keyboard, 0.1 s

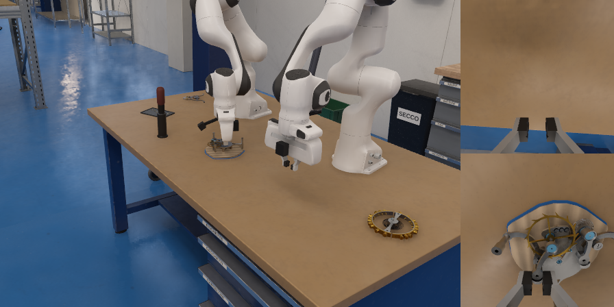R -7 653 1612, 3 100 0, -8 0 100, 12. L 194 561 1201, 0 100 0, 64 0 -77, 20. Camera 713, 1 40 92, 100 -2 0

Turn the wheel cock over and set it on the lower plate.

R> x4
